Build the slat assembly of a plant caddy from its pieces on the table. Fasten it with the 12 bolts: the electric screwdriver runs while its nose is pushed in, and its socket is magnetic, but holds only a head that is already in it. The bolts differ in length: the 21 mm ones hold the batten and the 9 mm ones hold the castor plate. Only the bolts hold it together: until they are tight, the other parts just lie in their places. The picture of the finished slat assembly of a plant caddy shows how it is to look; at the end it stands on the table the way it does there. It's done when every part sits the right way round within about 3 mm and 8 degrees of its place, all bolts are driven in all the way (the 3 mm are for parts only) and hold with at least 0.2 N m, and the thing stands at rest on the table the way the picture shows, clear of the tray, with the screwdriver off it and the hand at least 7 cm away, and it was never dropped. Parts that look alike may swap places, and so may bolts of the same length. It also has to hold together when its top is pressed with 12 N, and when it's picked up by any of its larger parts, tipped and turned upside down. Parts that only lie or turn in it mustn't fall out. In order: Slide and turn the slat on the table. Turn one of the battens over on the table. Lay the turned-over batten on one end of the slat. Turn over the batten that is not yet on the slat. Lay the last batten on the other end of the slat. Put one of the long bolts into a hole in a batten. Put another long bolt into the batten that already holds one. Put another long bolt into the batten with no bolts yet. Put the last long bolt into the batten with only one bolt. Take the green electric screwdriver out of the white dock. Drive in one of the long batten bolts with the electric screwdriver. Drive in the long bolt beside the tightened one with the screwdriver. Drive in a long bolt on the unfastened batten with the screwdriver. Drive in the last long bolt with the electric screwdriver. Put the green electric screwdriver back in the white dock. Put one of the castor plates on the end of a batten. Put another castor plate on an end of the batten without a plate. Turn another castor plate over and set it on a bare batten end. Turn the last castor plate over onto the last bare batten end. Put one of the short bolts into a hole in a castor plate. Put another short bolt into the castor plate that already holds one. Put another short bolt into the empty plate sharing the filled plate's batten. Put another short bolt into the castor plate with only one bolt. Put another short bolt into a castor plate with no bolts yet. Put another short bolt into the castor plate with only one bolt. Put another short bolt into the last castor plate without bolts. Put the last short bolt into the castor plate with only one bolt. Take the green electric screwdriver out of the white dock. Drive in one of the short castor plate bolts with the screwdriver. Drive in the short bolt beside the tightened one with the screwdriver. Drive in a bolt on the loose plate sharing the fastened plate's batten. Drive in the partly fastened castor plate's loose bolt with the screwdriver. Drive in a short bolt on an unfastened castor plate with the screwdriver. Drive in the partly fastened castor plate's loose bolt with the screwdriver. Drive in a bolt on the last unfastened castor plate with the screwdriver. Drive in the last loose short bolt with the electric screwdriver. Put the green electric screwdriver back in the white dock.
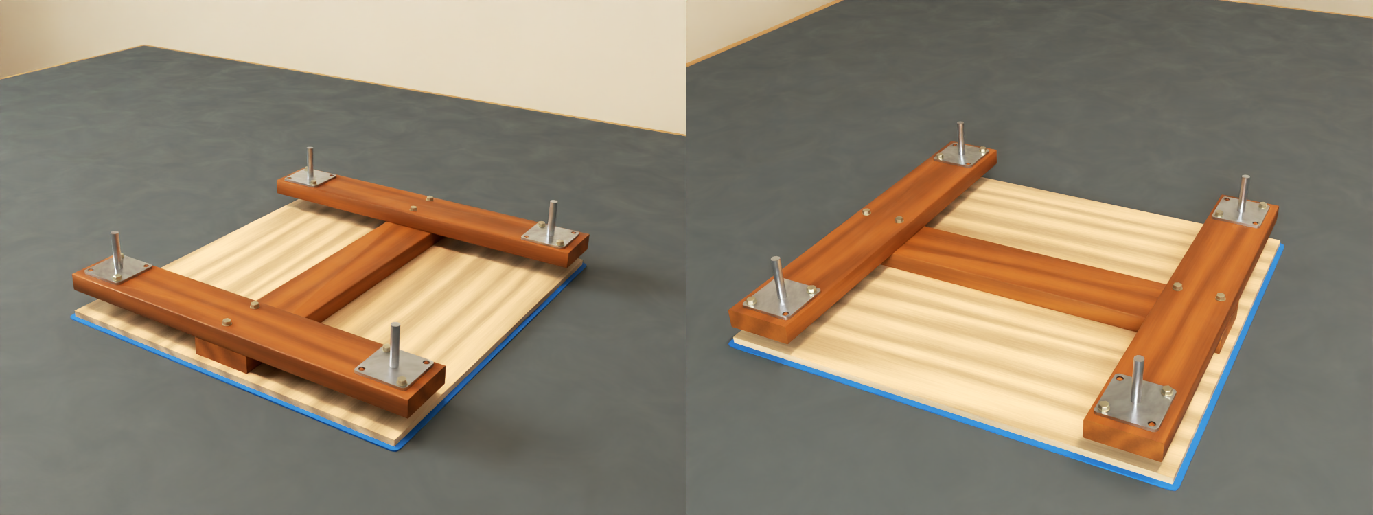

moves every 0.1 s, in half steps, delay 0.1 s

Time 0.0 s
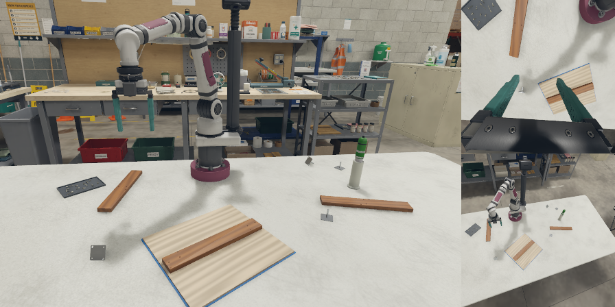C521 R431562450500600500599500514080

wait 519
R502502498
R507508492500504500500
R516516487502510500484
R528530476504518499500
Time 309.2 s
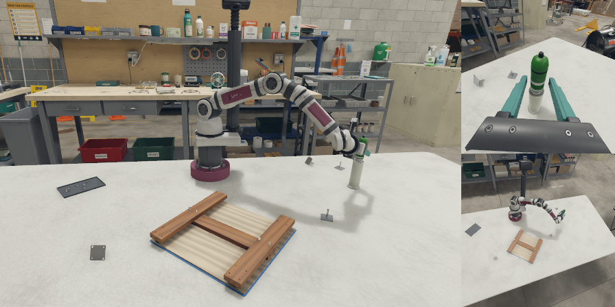C521 R628594499561540568574500433046

R508504509
R505502505
hold
hold
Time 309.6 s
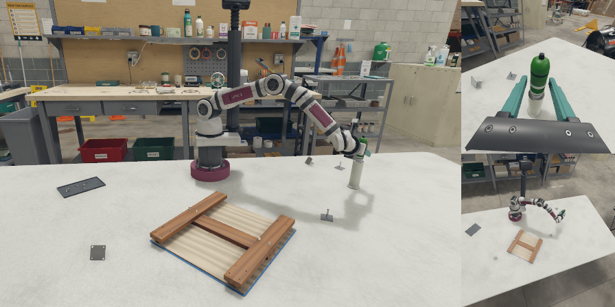C521 R629595501561540568574500433046

R498500498500500500460
R500500498500500500460
R500500500500500500460
R500500502500500500460
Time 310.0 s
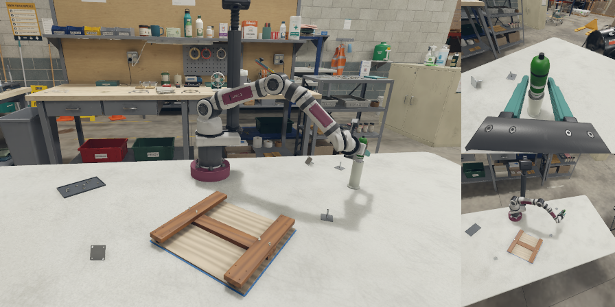C521 R629595500562540568574500433033

R500500500
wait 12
R500498500
R500494500
R500484500
R500470500
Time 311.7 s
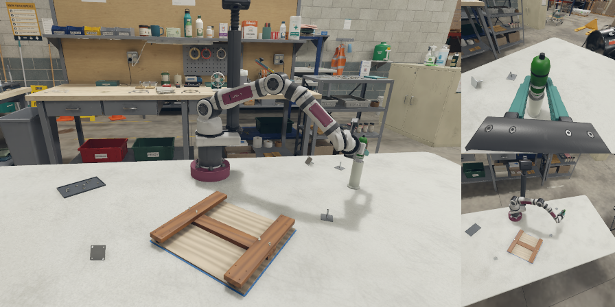C521 R629594500562540568574500433031

R500452500
R500438500
R500426498
R500418500
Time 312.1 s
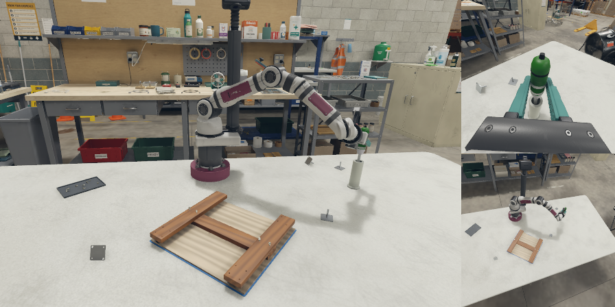C521 R629583500561541568574500433031

R496418499
R488426490498498500500
R475442479492498500500
R456464466488496500500
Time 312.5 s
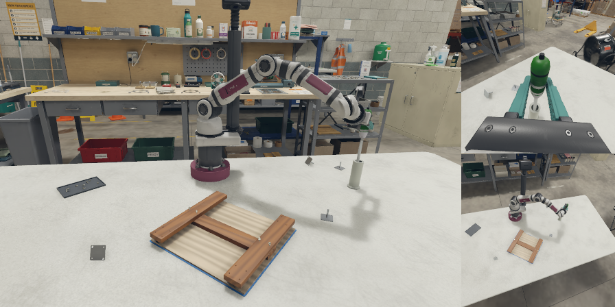C521 R627567499561542567574499433031

R440482455484494501500
R426498448480492502500
R415508446478490503500
R409510447478488504500
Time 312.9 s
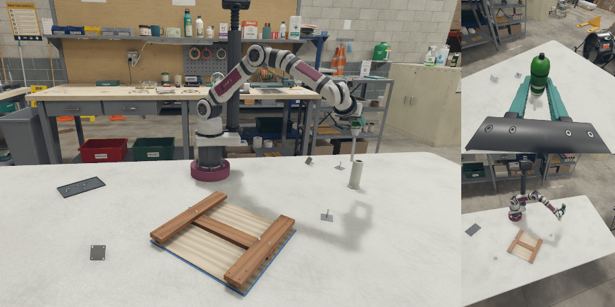C521 R613564489559551563577490436031

R408512450477486505500
R406514452477484505500
R405514455479482506500
R401512455479482506500
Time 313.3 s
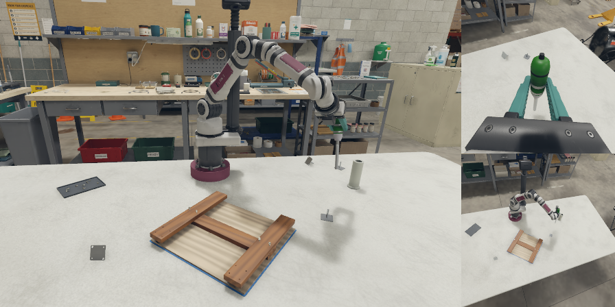C521 R590566477550564558583482448031

R397512458477480507500
R394512463477476509500
R395514465480472510500
R395514465480470510500
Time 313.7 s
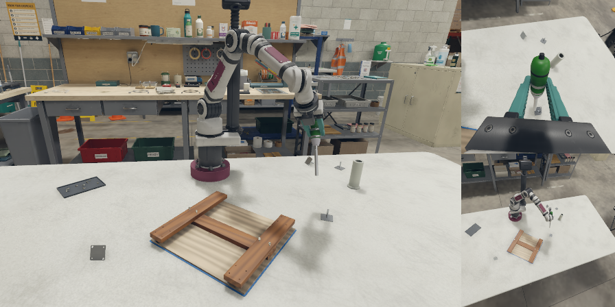C521 R567569468538576553591478465031

R397512466480470512500
R399510468482468512500
R404510471486466513500
R409512476489464515500
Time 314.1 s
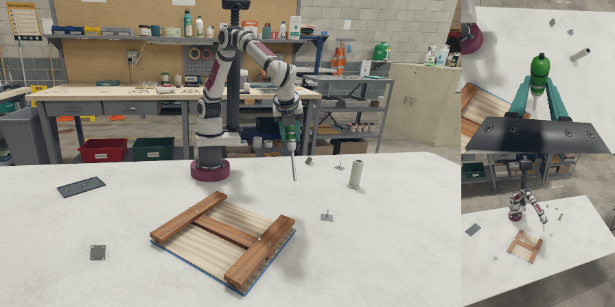C521 R548571462523584550597481486031

R414512477489464517500
R419510472491464516500
R424508469495464515500
R429508466495462515500
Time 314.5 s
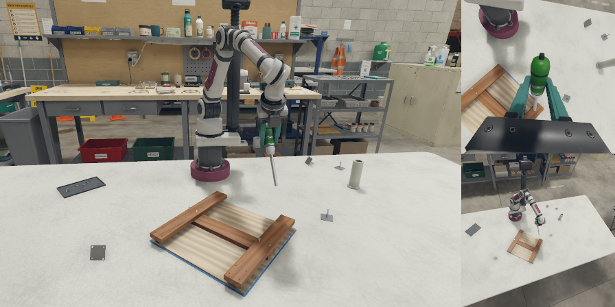C521 R530573457501589546599492513031

R435508461497464515500
R434508459499464516500
R432510457500464518500
R427510456502466520500
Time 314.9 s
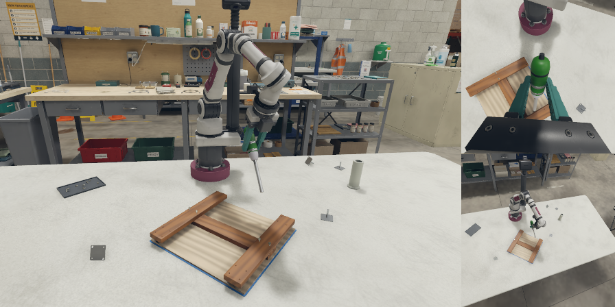C521 R515575448480588542592503538031

R422508457506468521500
R420506461511468522500
R422506467515470521500
R423504475519474523500
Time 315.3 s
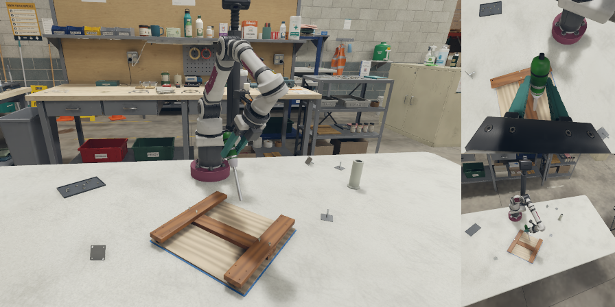C521 R499576440457581540580513559031

R425504485521476522500
R427502493523476522500
R431502500527478521500
R435502503529482521500
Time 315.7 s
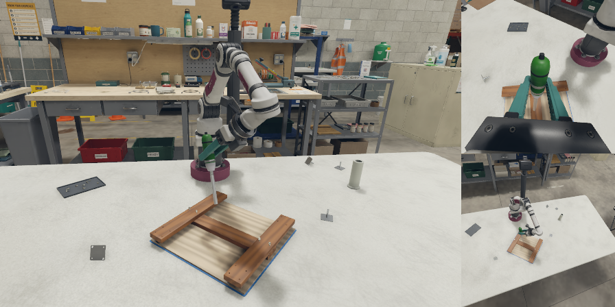C521 R482577437439566543566513574031

R440504508528484519500
R447506511530484516500
R458506513527488513500
R470508512520492510500
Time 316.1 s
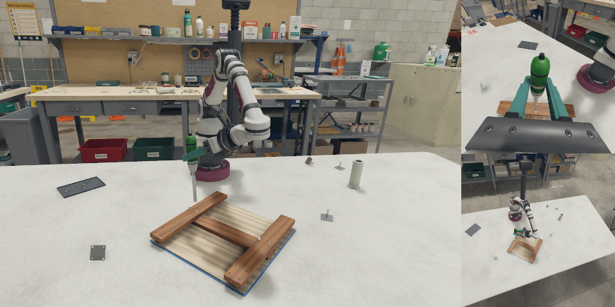C521 R470578439426548548556505583031

R479510508514494507500
R491510504
R496508501502498502500
hold
